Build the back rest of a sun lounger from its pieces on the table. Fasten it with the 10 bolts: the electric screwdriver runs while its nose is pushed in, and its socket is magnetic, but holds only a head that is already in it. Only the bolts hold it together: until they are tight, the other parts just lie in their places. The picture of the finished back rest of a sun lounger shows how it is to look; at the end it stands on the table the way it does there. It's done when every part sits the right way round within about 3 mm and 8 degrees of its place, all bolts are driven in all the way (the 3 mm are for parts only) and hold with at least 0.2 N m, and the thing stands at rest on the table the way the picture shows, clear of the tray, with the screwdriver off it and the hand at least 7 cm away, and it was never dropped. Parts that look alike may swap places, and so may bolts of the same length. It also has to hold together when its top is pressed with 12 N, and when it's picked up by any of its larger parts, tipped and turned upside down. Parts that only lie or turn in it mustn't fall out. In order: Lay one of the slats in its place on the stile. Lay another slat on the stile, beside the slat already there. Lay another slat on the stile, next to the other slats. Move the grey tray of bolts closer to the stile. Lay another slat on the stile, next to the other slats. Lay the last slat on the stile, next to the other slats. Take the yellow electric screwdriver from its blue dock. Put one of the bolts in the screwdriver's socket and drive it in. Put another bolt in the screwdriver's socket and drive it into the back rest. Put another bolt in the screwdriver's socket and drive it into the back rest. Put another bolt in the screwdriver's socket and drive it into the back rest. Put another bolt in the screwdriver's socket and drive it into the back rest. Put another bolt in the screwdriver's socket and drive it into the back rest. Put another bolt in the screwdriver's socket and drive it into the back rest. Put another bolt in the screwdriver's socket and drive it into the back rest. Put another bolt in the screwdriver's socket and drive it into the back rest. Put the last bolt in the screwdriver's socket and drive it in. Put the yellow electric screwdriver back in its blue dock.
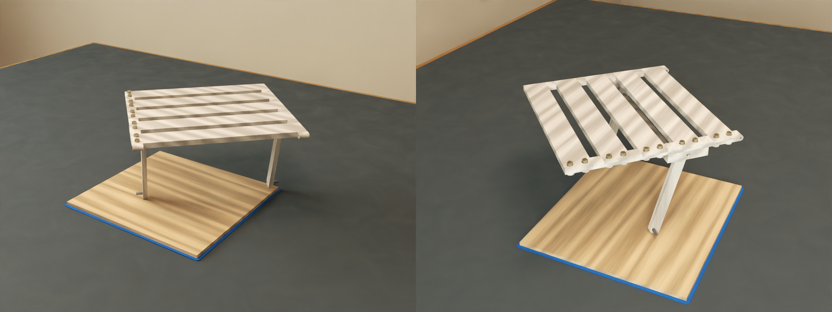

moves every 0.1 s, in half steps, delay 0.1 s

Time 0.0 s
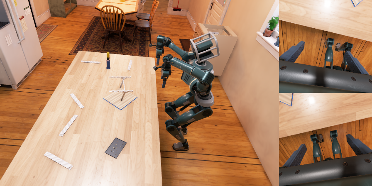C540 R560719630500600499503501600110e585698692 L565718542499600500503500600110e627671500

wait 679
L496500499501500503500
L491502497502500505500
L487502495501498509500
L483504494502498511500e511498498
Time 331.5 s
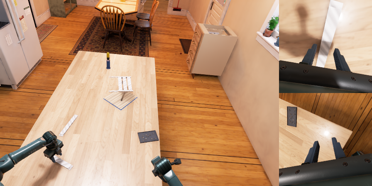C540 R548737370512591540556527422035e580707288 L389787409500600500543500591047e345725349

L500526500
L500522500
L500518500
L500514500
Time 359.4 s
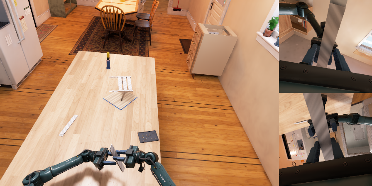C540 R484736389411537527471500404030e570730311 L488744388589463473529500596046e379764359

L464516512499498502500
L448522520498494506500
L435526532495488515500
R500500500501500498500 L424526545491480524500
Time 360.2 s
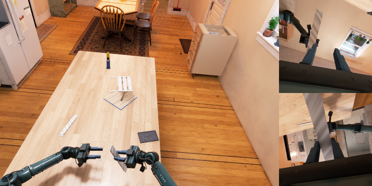C540 R487737388415545529470505405030e571727310 L461753404599488499503516599046e356753352

R560504481508506460500 L417518572487472531500
R566502481508506460500 L417518572487472529500
R569502480507504462500 L415520571488470528500
R567504479505502463500 L417520572488470528500
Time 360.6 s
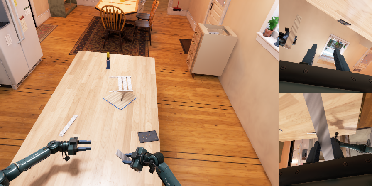C540 R501738384433565537469521407030e575717303 L442757419597511520478524595046e347742348

R568502478503502463500 L414520573488470528500
R568500478503502463500 L414520573489470526500
R568500478503502463500 L414522573489468526500e499466504
R568500478502502465500 L414522573489468526500
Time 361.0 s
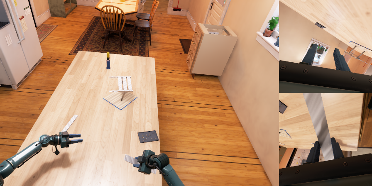C540 R518738379457581541476533409030e578711294 L421763437584535542449525582046e343733347

R569498478502502465500 L414522573489468526500
R569500478501500462500 L415526571489466526500
R570498476499500461500 L414528573491464526500
R568498478497500461500 L415530569491462526500
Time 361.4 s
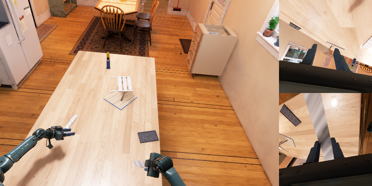C540 R531738375478588542485540409030e580708290 L403767450566552555428521566046e345729349

R564498481496500458500e497478486 L419540566490460528500
R558498481496500458500 L419550564492456529500e541474534
R541498485496500469500e496486494 L435554551492460527500
R527498491497500480500 L454550534496468522500e541486528
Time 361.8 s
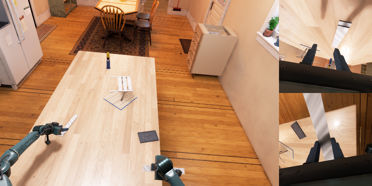C540 R546737371507591540498540409030e580703286 L384777465531567567407506537046e354724357

R512502496498500489500 L474546518497480514500
R502496501 L491522507500490506500
L498516499
hold
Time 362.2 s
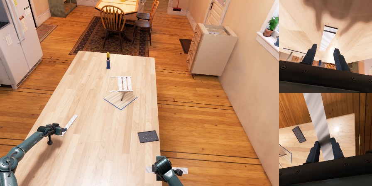C540 R547737370511591539500540408030e579704287 L381784468520570569404500528046e358724359

hold
hold
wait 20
L500502500
L500512500
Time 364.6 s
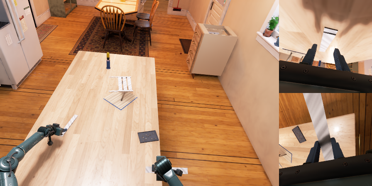C540 R547738370511591539500540408030e579704287 L381784468520570568404500528046e358724360

L500522500
L498526499
L498524499497500501500
L500518500
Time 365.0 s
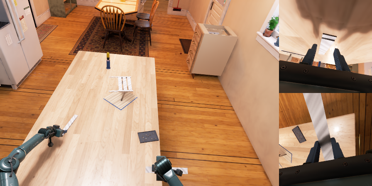C540 R547737370511591539500540408030e579704287 L380790467520571568404500528046e359727360

L502514501
L500510500
L500506500
hold
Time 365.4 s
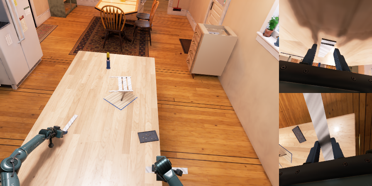C540 R547737370511591539500540408030e579704287 L381792468520571568404500528046e360728361

hold
L500500500500500500474
hold
hold
hold
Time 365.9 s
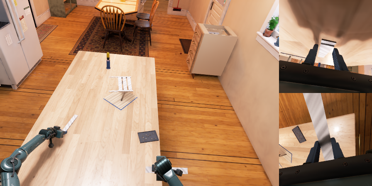C540 R547738370511591539500540408030e579704287 L381792468520571568404500528031e360728361

hold
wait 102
L500494500
L500486500
L503468497501502503500
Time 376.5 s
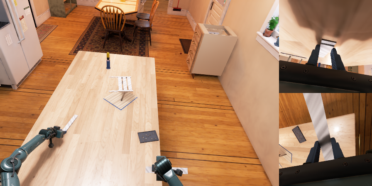C540 R547738370511591539500540408030e579704287 L381792468520571568404500528030e360728361

L510450489499508508500
L522438474494516517500
L535432455491524524500e477454481
L545438440491528526500e473466475
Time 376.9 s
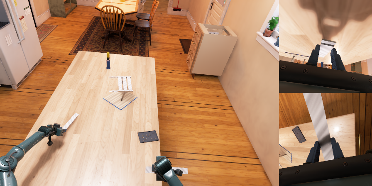C540 R547738370511591539500540408030e579704287 L383782465519573565406494534030e358721359

L557446431492528527500
L561458424491528524500
L565462419489530524500
L564468417490530522500e490484488
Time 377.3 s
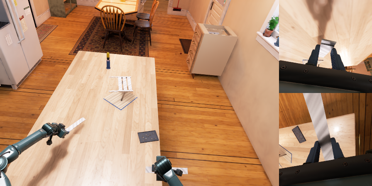C540 R547738370511591539500540408030e579704287 L395770450516581557418479553030e353713354

L568468416490530522500
L568470416491528520500
L570472417489530519500
L571474415489532519500
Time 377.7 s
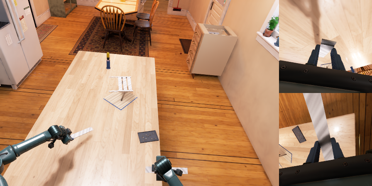C540 R547737370511591539500540408030e579704287 L409763432514587547436471571030e352708351

L571476415489532519500
L568478418487534519500
L565480421485538518500
L551484435488534515500
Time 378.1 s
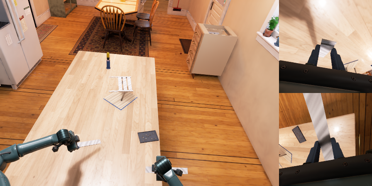C540 R547738370511591539500540408030e579704287 L426756412510593535463471588030e358701354

L536490453491526512500
L520496473493516508500
hold
L503500499
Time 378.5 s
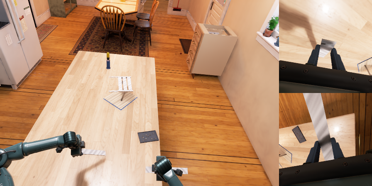C540 R547738370511591539500540408030e579704287 L433755404508596528480474595030e362699355

hold
hold
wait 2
B500498501
B500494502
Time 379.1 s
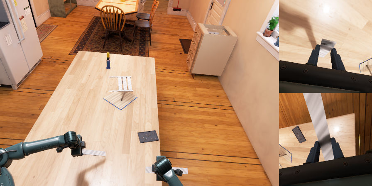C540 R547737370511591539500540408030e579704287 L433755404508596527481475595030e362699355

B501491503
B501488504
B501485505
B501482506
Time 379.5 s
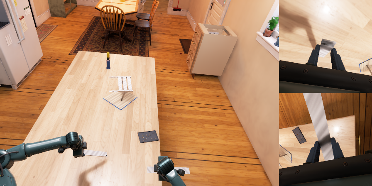C540 R550738370511591539501540408030e582704287 L436755403508596527480475595030e365699353

B501480507
B501477509
B501475509
B501472510
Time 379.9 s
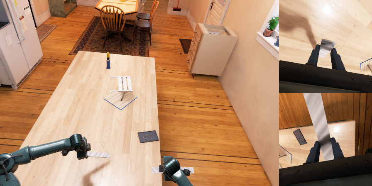C540 R558737370510591540503540408030e593704288 L443755400507596528477475594030e373699348

B502469511
B502468511
B502466512
B502465512
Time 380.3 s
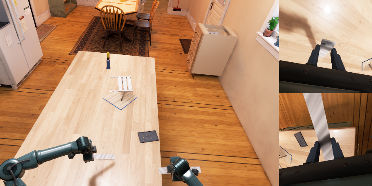C540 R568738371508591540506540408030e606704290 L452755396506596528474475593030e384699342

B502464513
B502463513
B502462514
B503461514
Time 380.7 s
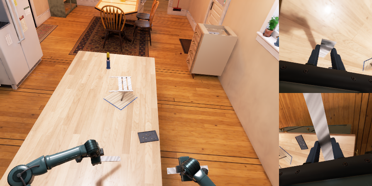C540 R578737371507591540510540409030e617704292 L461755393505596528471475592030e394699337

B503462513
B502461514
B502461514
B502461514
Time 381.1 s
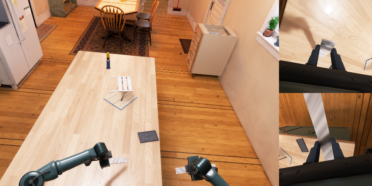C540 R592737373505591541514540409030e636704296 L474755389504596528466475591030e411699329

B502463513
B502464513
B502465512
B502466512
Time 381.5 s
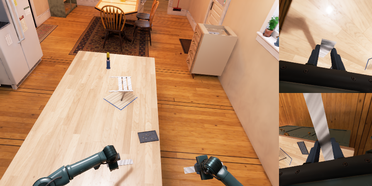C540 R602737375504591541517540410030e647704298 L484755386503596529463475589030e421699325

B502469511
B502471510
B502472510
B502474509
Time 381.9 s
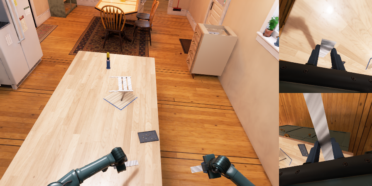C540 R612738377502591541521540411030e662704303 L494755384502596529460475588030e435699320

B501478508
B501480507
B501483506
B501486505
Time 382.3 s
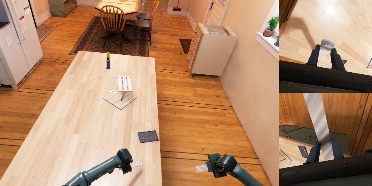C540 R619738378501591541522540411030e670704305 L500754383501596529458474587030e443699318

B500489504
B500492503
B500495502
hold
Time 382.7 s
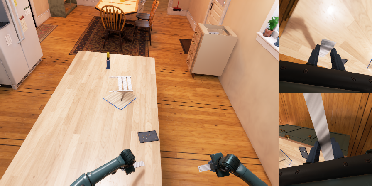C540 R621738379501591541523540411030e674704307 L503755382501596529457474587030e446699317

B500498502
B500496506
B500494510
B500491514
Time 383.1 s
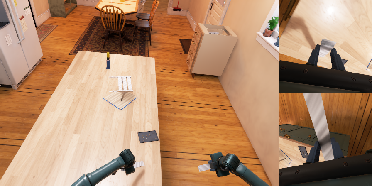C540 R621738380500591541525540412030e674704308 L502755382501596529456475586030e446699316

B500489518
B501486523
B501484526
B501481530
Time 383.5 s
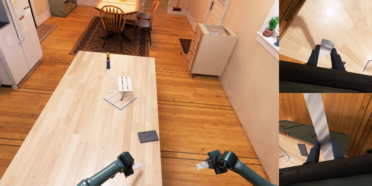C540 R618738384497591541531540413030e676704317 L499755378499596529450475583030e449699308

B500479534
B500478537
B501476540
B501474544
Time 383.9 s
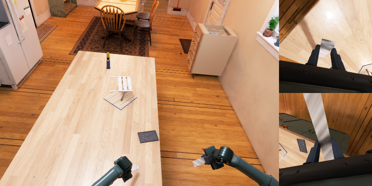C540 R613737390493591540540540418030e678704330 L496755370495596528441475577030e453699295

B501471547
B502469550
B502468553
B502467555
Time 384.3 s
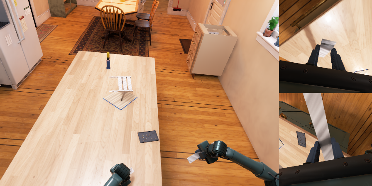C540 R606737397488591539551540424030e679704343 L493754362492596528431474568030e459699284

B502466557
B502464559
B502463561
B502463562
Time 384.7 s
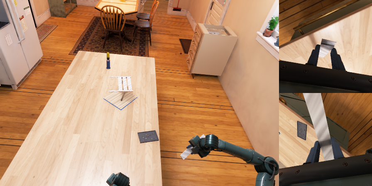C540 R595738405481591536564540434030e676704364 L490755350487596526420475555030e470699267

B502462563
B502461563
B502460565
B502460566
